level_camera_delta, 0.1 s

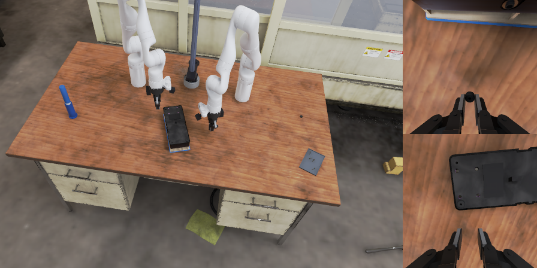R -170 1261 1188, 0 100 0, 12 0 -99, 26. L 129 1325 1094, 0 100 0, -27 0 96, 15. Camera 2151, 4 79 62, 100 -5 0

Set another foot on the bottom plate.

R458489475500500500500 L461487531500504500494
